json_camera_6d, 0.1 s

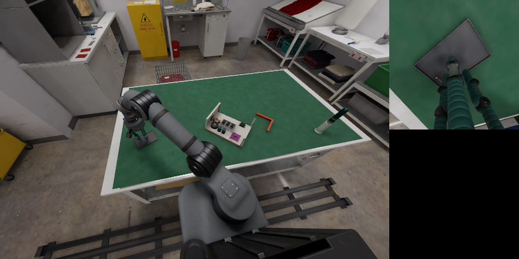R -341 60 875, 0 60 80, 81 -46 35, 34. Base. Camera 773, 0 -60 -80
{"arm": {"position": [-0.341, 0.060, 0.875], "rotation": [-0.581, -0.648, 0.493, 0.814, -0.464, 0.349], "gripper": 0.034}, "base": [0.000, 0.000, 0.000]}

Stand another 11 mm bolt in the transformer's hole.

{"arm": {"position": [-0.338, 0.060, 0.882], "rotation": [-0.589, -0.645, 0.487, 0.808, -0.468, 0.356], "gripper": 0.034}, "base": [0.000, 0.000, 0.000]}
